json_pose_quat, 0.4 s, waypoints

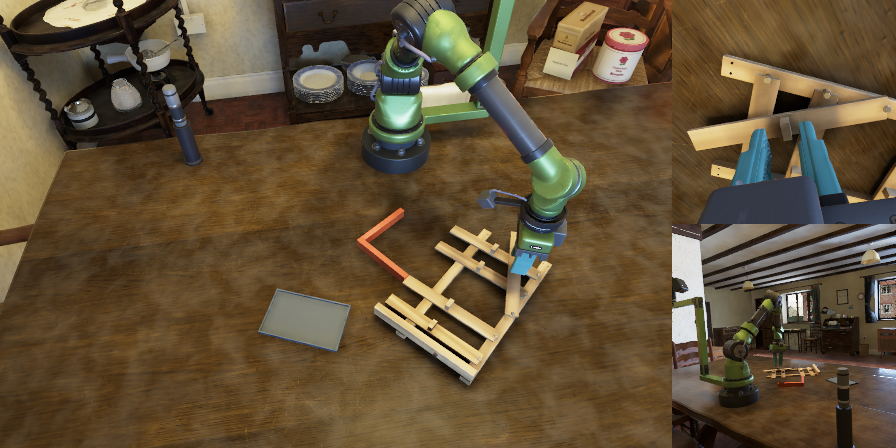R 416 138 820, -6 3 -100, 91 -41 -7, 26. Camera 884 -242 1508, -66 6 -74, 14 99 -4
{"arm": {"position": [0.416, 0.138, 0.820], "rotation": [0.029, -0.839, -0.542, 0.019], "gripper": 0.026}}

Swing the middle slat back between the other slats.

{"arm": {"position": [0.416, 0.137, 0.798]}}
